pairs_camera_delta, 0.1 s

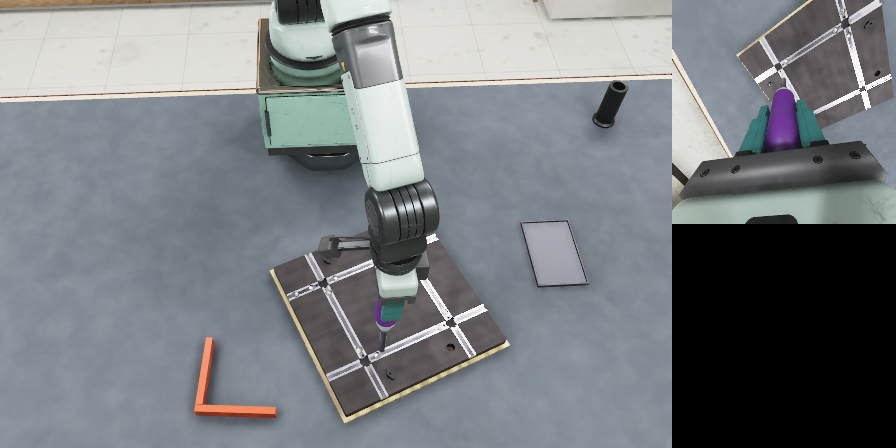R 78 113 980, 0 58 81, -9 -81 58, 34. Camera 1071, 0 -58 -81

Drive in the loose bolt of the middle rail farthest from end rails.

position x=+0 y=+0 z=-1 rotation rx=-0.1 ry=-0.1 rz=+0.0 grip=-10
